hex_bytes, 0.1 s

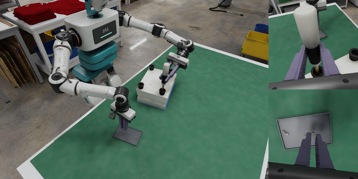R -56 782 525, 0 100 0, -78 0 62, 11. L 174 610 743, -61 45 -65, -73 0 69, 29. Base. Camera 840, 0 68 73, 100 0 0

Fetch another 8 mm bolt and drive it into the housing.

800800800800800800EA08118017F7800800800FFF800800800
